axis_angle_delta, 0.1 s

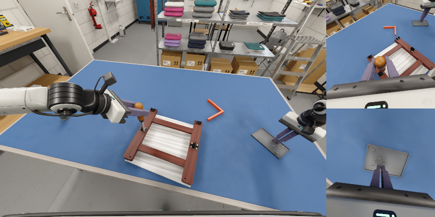R 422 -596 15, 0 0 -100, 85 53 0, 6. L 467 83 214, 46 -54 -70, -76 -65 0, 35. Base. Camera 148 0 585, 66 0 -75, -1 -100 0

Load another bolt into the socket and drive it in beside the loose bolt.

right position: 0.0 0.0 0.0; rotation: 0.59 -0.80 0.03 0.1; gripper: 0.8
left position: 0.0 0.0 0.0; rotation: -0.35 -0.93 0.09 0.1; gripper: 0.0
base: 0.0 0.0 0.0
